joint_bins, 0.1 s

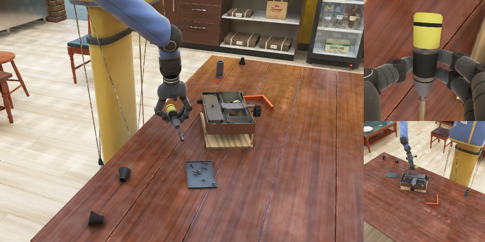R joints 71 81 -116 115 -45 -7 82, 418 -495 95, -4 24 -97, 82 56 10, 31, tips 0 -26 176, 15 27 178, -15 27 178. Torso joints 925. Base. Camera 869 -1639 757, -30 82 -48, 94 35 1

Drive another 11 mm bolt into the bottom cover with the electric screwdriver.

128 131 130 121 128 147 114 27 128 128 128 128 128 128 128 128 128 128 128 128 128
